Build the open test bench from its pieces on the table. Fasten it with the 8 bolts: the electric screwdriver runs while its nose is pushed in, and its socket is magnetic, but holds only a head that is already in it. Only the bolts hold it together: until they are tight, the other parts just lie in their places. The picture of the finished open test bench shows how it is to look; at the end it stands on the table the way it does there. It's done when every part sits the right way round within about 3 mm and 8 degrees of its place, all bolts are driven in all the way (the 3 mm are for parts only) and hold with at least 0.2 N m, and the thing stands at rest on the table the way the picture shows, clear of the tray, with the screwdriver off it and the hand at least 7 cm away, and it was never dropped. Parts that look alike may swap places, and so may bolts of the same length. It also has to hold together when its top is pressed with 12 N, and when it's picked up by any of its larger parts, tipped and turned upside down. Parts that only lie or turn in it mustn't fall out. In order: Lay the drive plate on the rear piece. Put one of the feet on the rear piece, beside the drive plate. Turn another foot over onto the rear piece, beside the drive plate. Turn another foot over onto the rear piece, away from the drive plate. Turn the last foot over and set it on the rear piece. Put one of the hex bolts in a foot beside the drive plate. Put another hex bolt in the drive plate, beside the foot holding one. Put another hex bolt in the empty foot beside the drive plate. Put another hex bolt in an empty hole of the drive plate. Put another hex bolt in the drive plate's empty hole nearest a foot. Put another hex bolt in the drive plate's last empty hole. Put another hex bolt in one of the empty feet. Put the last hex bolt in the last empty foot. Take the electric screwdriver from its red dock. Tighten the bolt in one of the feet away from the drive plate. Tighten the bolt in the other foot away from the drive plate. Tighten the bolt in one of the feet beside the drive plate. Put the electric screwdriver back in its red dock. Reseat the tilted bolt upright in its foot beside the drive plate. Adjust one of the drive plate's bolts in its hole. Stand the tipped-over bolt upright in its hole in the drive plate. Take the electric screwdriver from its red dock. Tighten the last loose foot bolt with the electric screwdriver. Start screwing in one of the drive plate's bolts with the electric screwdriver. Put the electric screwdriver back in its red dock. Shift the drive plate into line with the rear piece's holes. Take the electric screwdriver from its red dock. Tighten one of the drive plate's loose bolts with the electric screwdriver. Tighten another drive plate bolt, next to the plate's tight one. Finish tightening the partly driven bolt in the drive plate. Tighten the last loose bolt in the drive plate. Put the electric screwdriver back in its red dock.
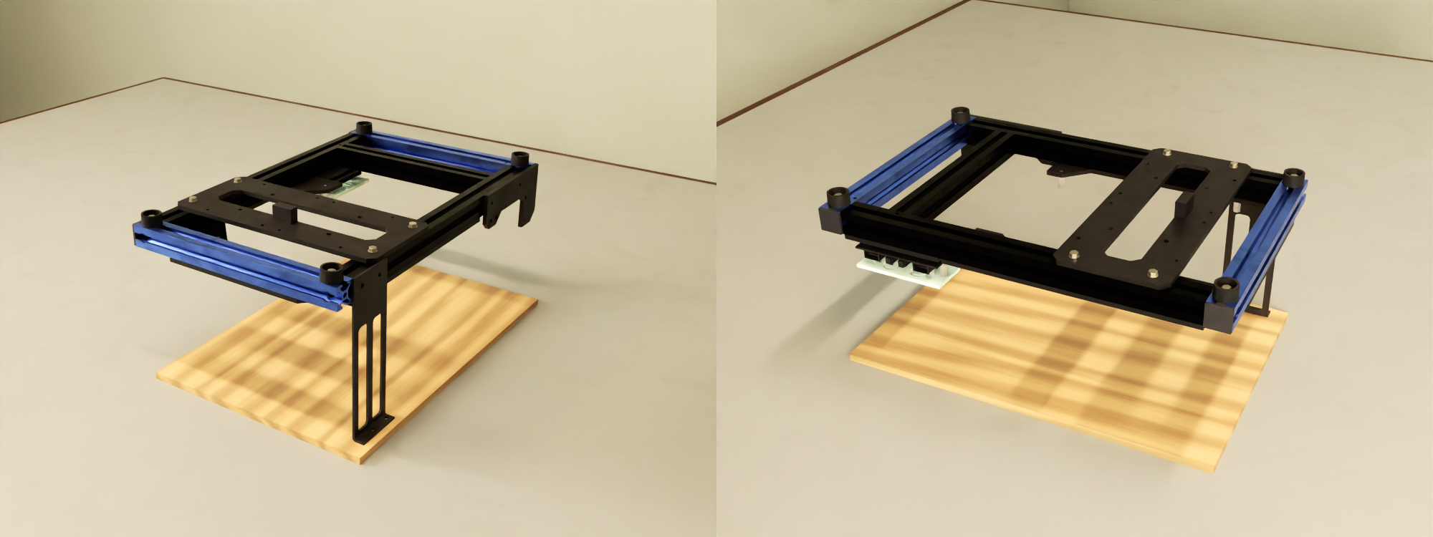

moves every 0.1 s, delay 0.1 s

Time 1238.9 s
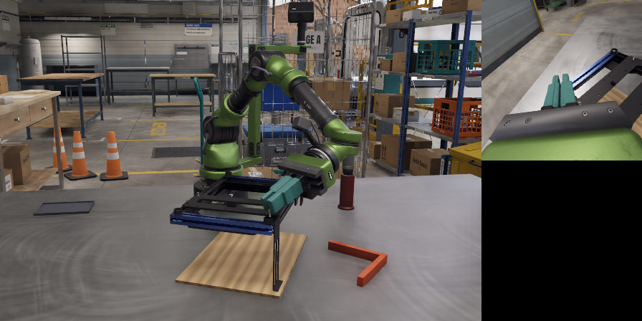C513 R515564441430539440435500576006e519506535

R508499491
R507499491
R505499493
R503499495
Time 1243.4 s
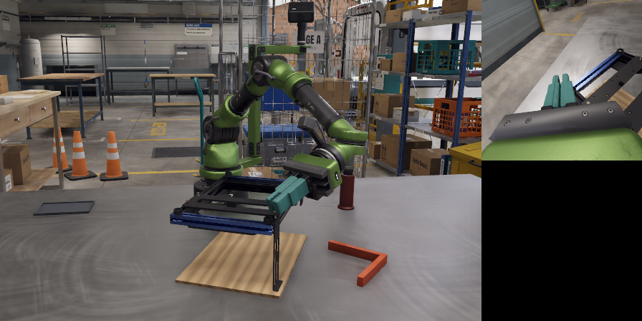C513 R517564439430539440435500576006e520509534

R494503506
R495503505
R497503503
R499504501
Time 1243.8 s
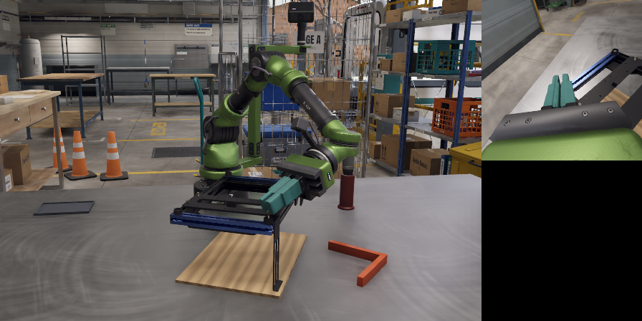C513 R514565441430539440435500576006e519506535

hold
R499502501
hold
R500500500
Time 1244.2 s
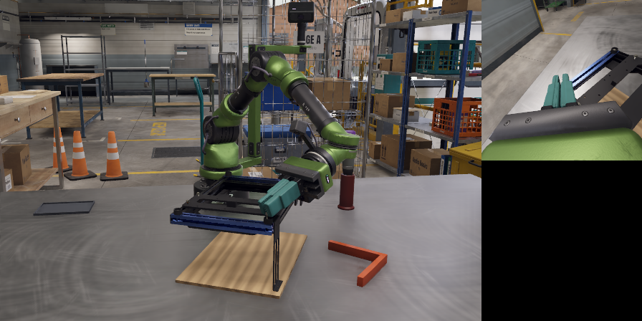C513 R513566442430539440435500576006e519506535

hold
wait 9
R500501500
R500502500e497501498
hold
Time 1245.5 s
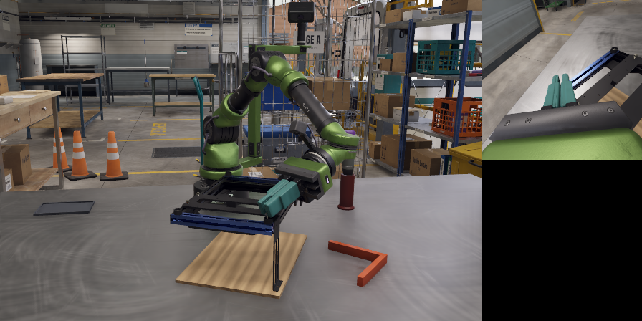C513 R513566442430539440435500576006e519507535

R500502500
hold
hold
hold
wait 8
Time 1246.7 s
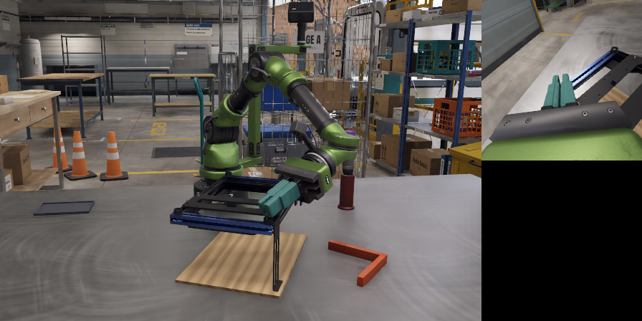C513 R514566442430539440435500576006e518507535

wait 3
R501502500
R501501501
hold
hold
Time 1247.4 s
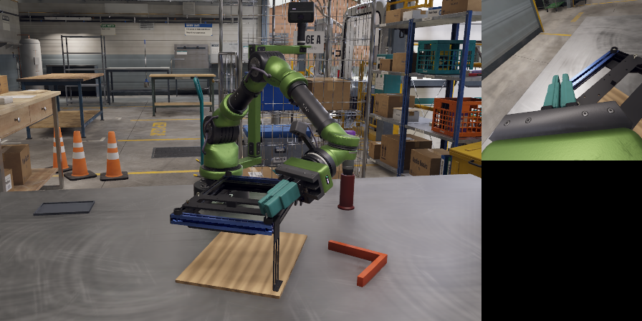C513 R514566442430539440435500576006e518507535

R500501501
hold
R499501501
R499501500
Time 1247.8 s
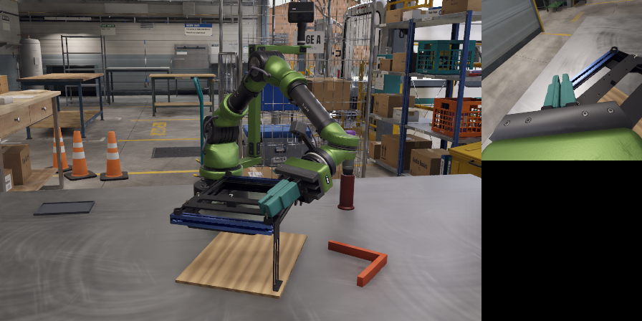C513 R514566442430539440435500576006e518506535

hold
R499500499
R499501498
hold
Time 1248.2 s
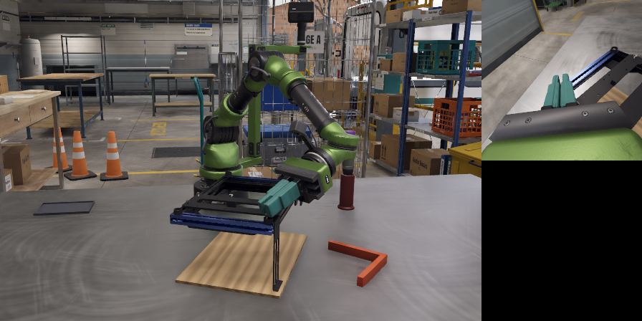C513 R513566442430539440435500576006e518506535

R501501500
hold
R500501501
hold
R500502501
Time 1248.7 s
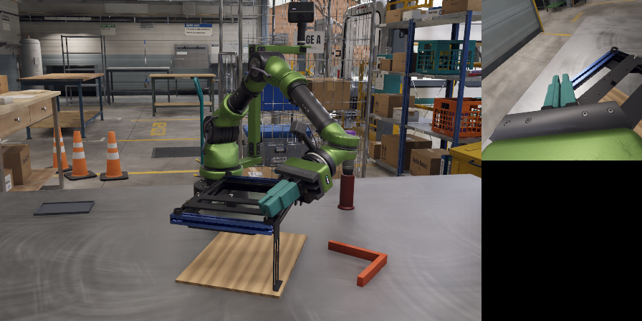C513 R513566442430539440435500576006e518507535

hold
hold
hold
hold
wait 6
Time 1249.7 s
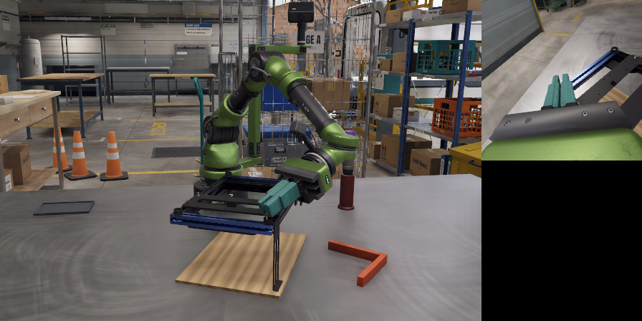C513 R513566442430538440435500576006e518507535

hold
hold
R499501500
R499498500
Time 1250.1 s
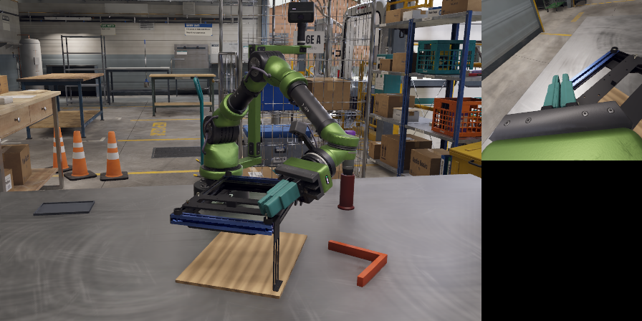C513 R513566442430538440435500576006e518507535

R500495499
R502491498
R504492496
R507495492
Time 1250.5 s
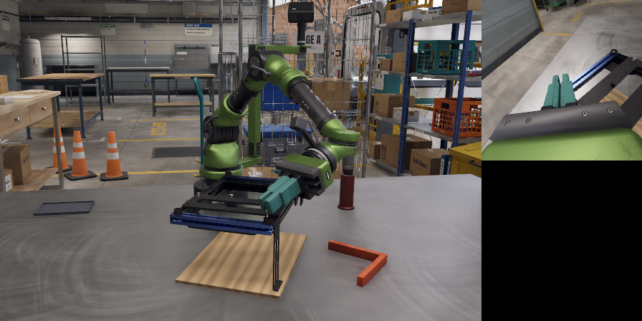C513 R514564441430539440435500576006e518506535

R508498490
R508499490
R506500492
R505500494
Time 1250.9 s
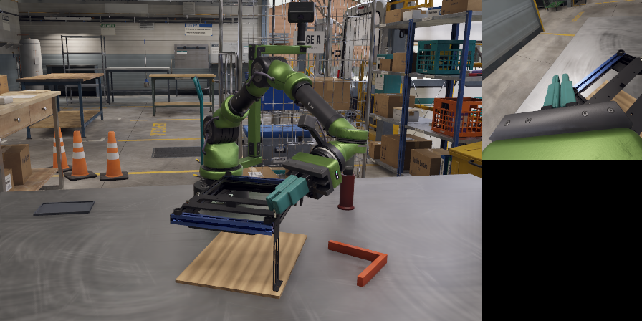C513 R517563437430539440435500576006e520510533

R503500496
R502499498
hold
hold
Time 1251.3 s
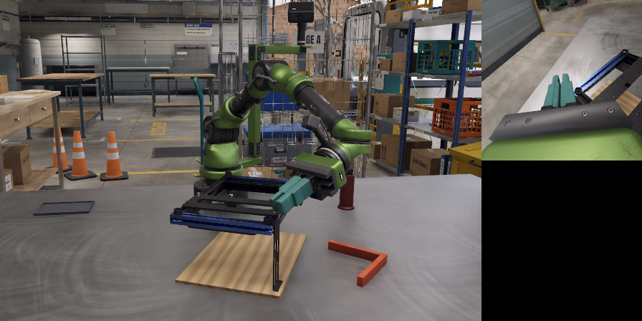C513 R518563436430539440435500576006e521512532

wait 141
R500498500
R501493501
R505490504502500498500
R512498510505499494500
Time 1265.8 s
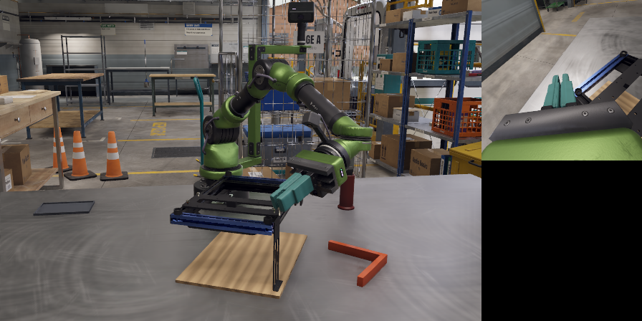C513 R519561436430539440435500576006e521511532

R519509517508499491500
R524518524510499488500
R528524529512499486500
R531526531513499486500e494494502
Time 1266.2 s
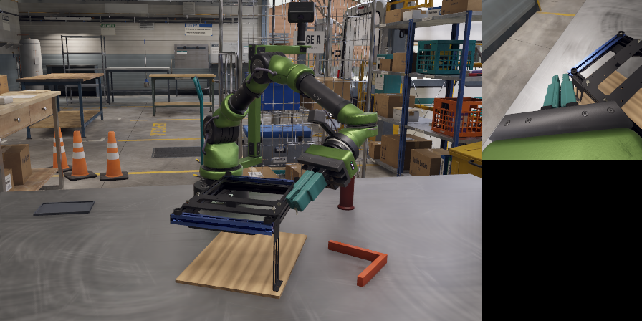C513 R528566445439557445434500575007e520507535

R533526531513499486500
R534526531512499486500
R534527531512499486500
R534526532512500486500
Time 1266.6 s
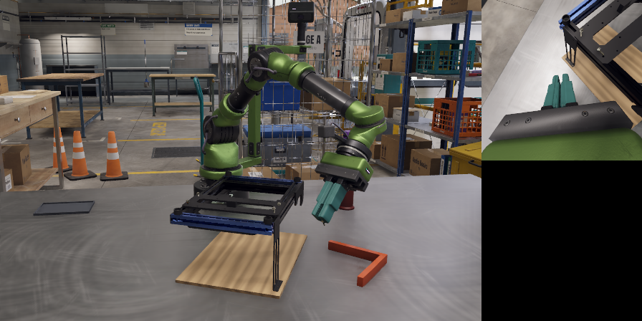C513 R543577459454578457432500574006e518505536

R533524532512500486500
R533523533513500485500e494503494
R534523534513500485500
R534522535512501486500
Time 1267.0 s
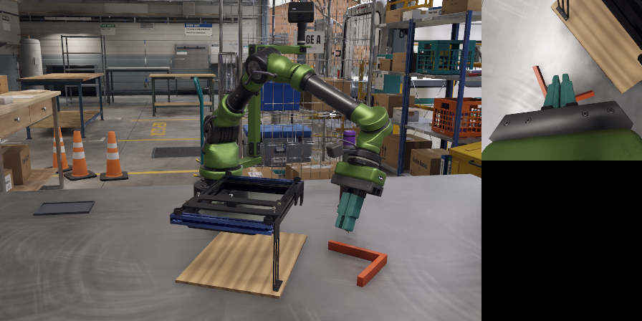C513 R557588474473593474432501574006e517506534

R534521536512501486500
R535520537513501486500
R534518535512502487500e497510490
R529516529510502489500
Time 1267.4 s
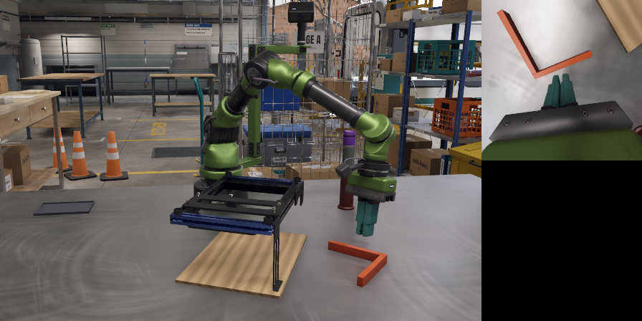C513 R573597490493599493434501575006e516508532

R523514522508501491500
R514513513505501494500
R506512507
R502509503501500499500
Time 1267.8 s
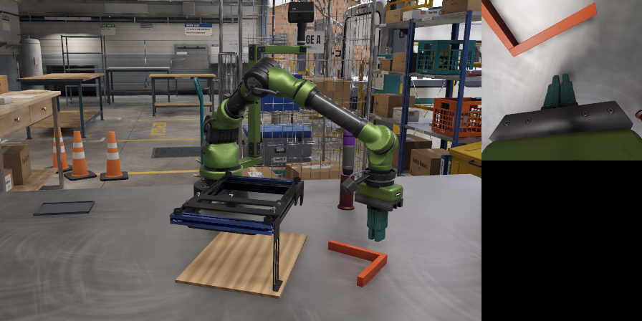C513 R581604498504600503436500577006e516513529

R500507501
hold
hold
hold
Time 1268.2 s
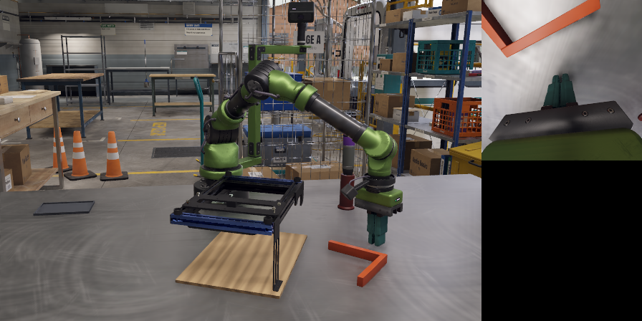C513 R581606499504600504436500576006e516514528

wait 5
R500501500
R500502500
R499503500
hold
hold
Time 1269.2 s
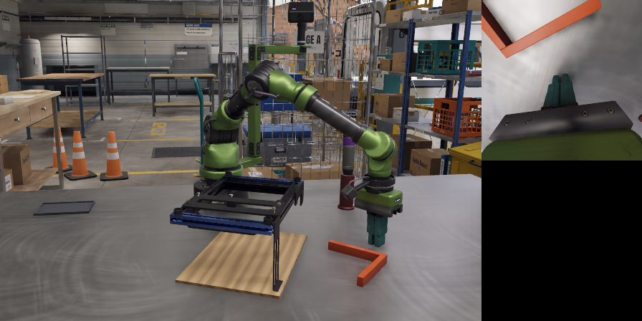C513 R581607499504600503435500576006e516515528

R500500501
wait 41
R500500500500500500514
R500500500500500500508
hold
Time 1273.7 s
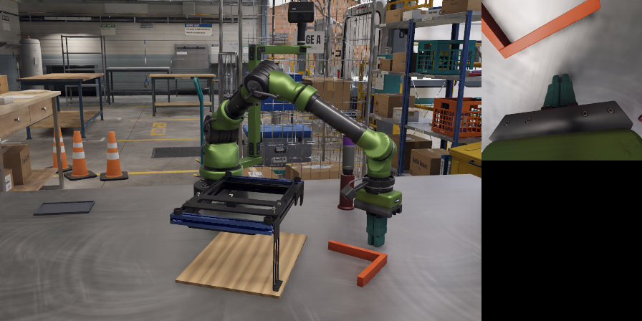C513 R581607499504600503436500576006e516514528

hold
hold
R500496499
R500491499
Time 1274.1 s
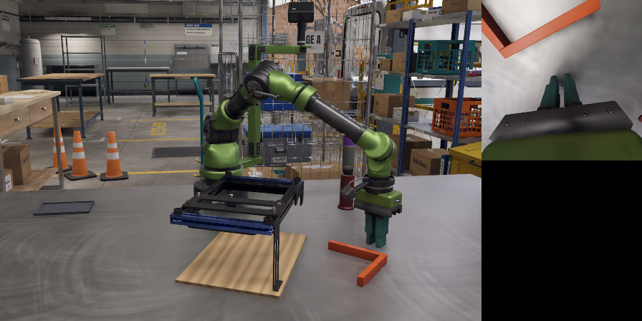C513 R581607499504600503436500576014e516514528

R500489499499500502500
R500492500497500503516
R499495501
R500497501498500502500
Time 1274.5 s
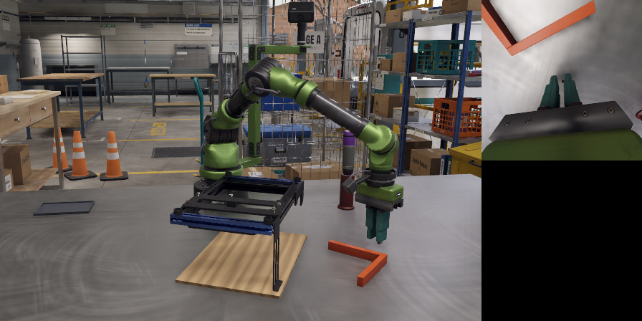C513 R581603499502600501436500577014e517512529

R500499500
hold
hold
hold
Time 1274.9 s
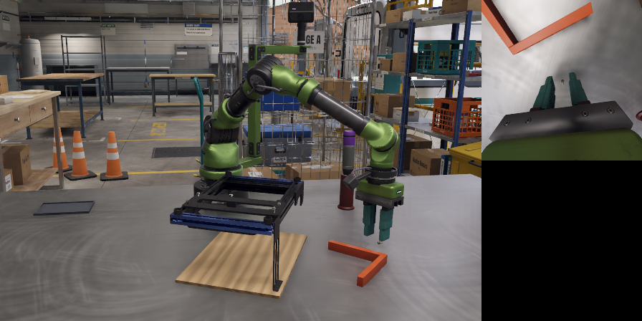C513 R581602499500600500436500577030e518512530

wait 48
R500500500500500500483
R500501500
R500502500
R500504500500501500500
R500505500500502500500
R500505500500502500500
